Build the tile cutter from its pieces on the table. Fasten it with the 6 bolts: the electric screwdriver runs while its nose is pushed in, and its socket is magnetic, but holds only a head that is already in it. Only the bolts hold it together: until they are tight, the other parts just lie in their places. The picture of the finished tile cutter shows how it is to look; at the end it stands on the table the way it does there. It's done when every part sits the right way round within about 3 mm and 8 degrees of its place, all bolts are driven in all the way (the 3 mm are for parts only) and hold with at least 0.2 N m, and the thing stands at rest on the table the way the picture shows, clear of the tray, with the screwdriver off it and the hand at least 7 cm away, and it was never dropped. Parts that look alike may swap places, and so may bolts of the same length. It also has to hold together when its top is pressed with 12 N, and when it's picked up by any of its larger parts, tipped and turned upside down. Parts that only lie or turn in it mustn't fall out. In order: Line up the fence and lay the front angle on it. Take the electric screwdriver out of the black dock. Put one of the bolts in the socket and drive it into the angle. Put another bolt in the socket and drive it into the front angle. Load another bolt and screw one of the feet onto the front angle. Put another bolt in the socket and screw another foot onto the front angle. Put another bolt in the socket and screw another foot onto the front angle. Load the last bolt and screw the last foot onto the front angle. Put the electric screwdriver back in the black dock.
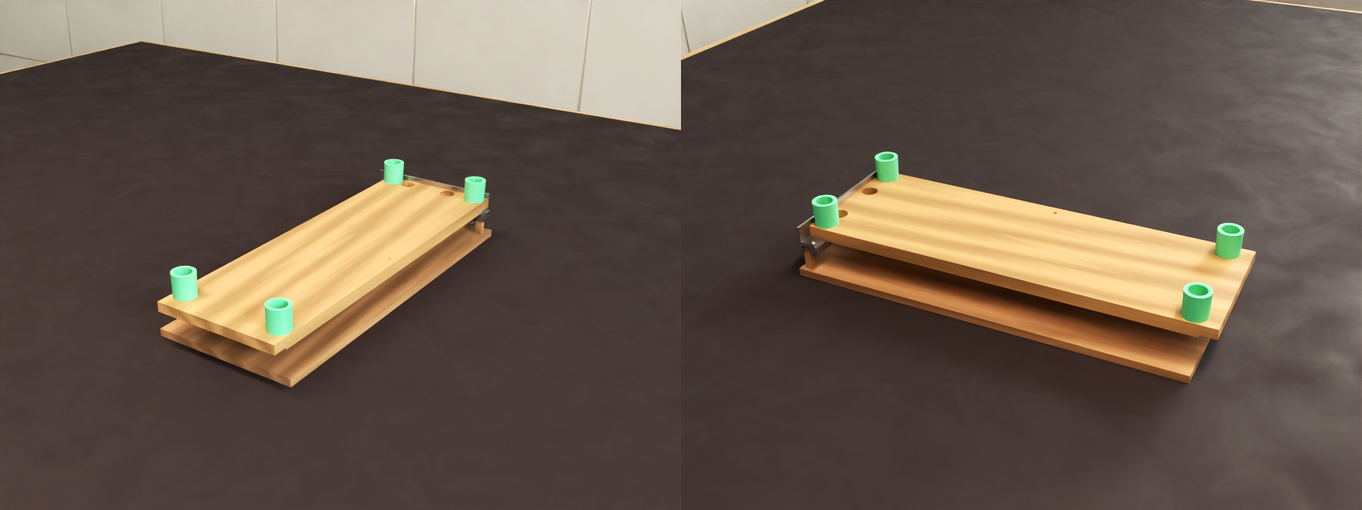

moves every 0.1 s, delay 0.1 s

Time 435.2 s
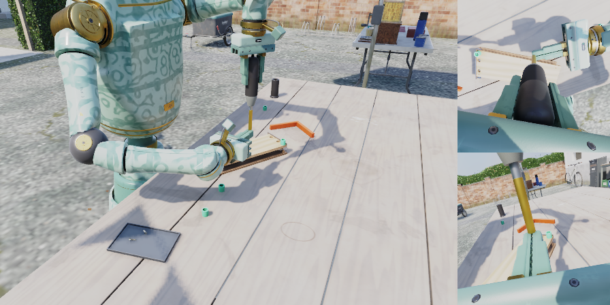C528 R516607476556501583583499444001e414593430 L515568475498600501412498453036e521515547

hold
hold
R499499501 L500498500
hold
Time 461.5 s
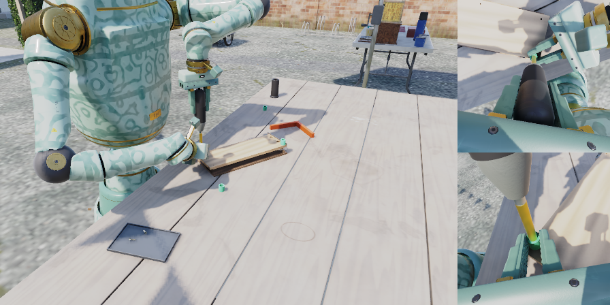C528 R476632494524548584596497474017e400596413 L476596494498600501412498453036e521523547

hold
hold
L499503501
hold
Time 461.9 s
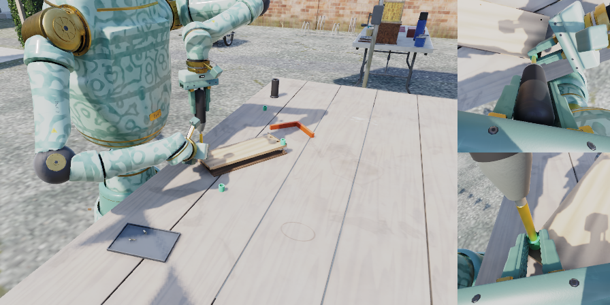C528 R477632494524548584596497474017e400596413 L476596494498600501412498453036e521520547

hold
hold
L500503501
hold
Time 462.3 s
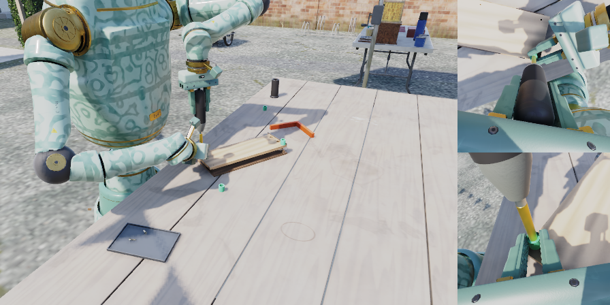C528 R477632494524548584596497474017e400596413 L476597494498600501412498453036e521520546

hold
hold
L499503501
hold
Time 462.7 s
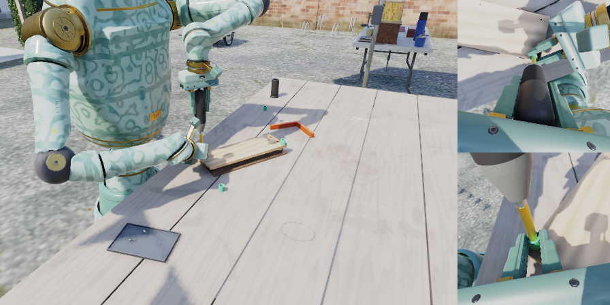C528 R477632494524548584596497474017e400596413 L476597494498600501412498453036e521520547

hold
hold
L500503501
hold
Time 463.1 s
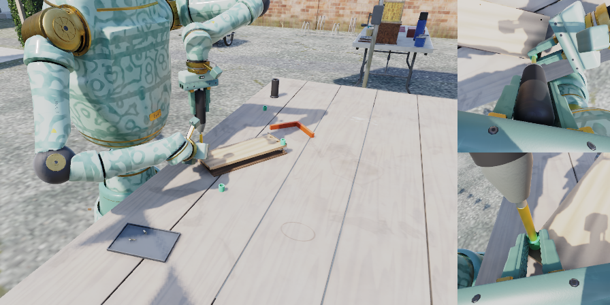C528 R477632494524548584596497474017e400596413 L476597494498600501412498453036e521520547

hold
hold
L499503501
hold
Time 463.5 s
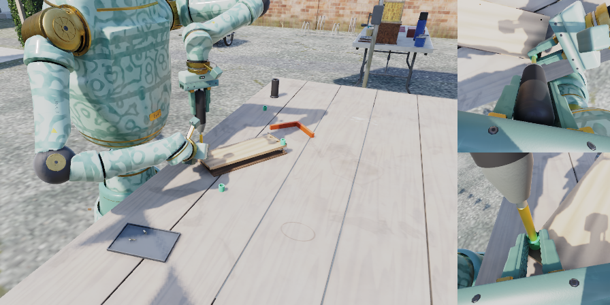C528 R477632494524548584596497474017e400596413 L476597494498600501412498453036e521521547

hold
hold
L500503501
hold
